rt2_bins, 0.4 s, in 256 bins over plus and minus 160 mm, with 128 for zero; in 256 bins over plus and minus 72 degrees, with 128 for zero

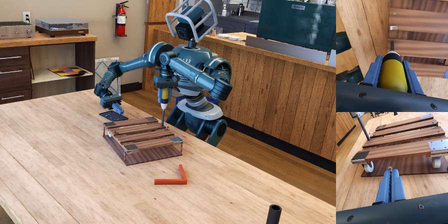R 418 -93 89, 1 95 -30, 100 -2 -3, 2. L 339 145 214, 0 -1 -100, 92 -38 0, 35. Base. Camera 1506 1363 803, -65 -66 -36, -73 68 8

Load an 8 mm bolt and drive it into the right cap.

0 129 129 128 130 125 128 255 128 128 128 128 128 128 255 128 128 128
